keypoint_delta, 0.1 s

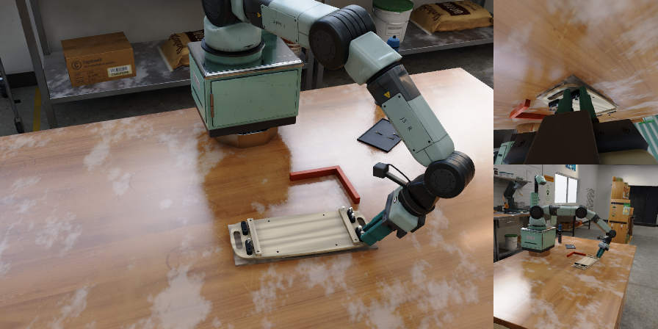R 261 744 765, -48 86 19, -36 0 -93, 17. Camera 1541, 0 59 81, 100 0 0

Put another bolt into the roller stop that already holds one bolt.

R500490504503502500503502500
